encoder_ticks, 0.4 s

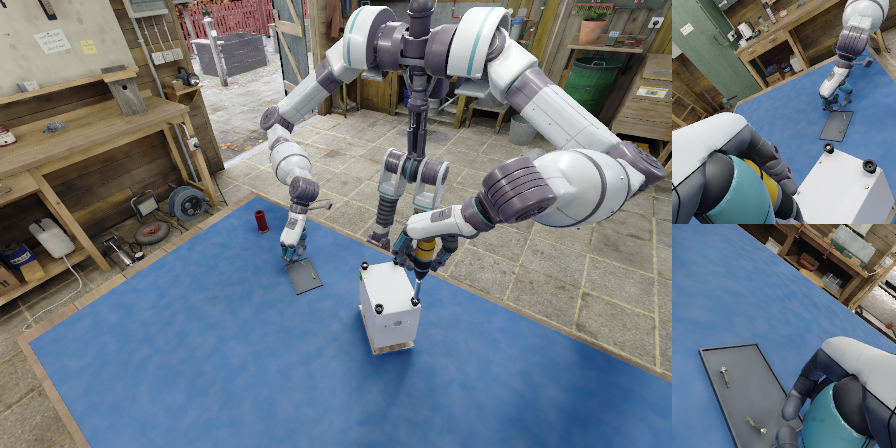R joints 38 48 -66 113 12 -61 63, 557 -147 29, 4 0 -100, 99 13 4, 0, tips 24 44 133, 27 73 135, 8 54 93. L joints 47 60 -30 103 95 -78 -41, 610 327 334, 1 -3 -100, -35 94 -3, 26, tips 22 -33 153, 33 -77 154, 9 -81 154. Torso joints 566. Base. Camera 1087 481 843, -60 -49 -64, -60 80 -5
2477,2593,1298,3334,2189,1352,2762,0,24,44,133,27,73,135,8,54,93,2577,2725,1705,3216,3131,1166,1578,26,22,-33,153,33,-77,154,9,-81,154,566,0,0,2048

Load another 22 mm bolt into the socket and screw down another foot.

2476,2593,1297,3334,2188,1352,2762,1,24,45,133,27,73,135,8,54,93,2573,2725,1704,3215,3129,1169,1575,11,24,-64,143,32,-66,151,8,-63,145,566,0,0,2048
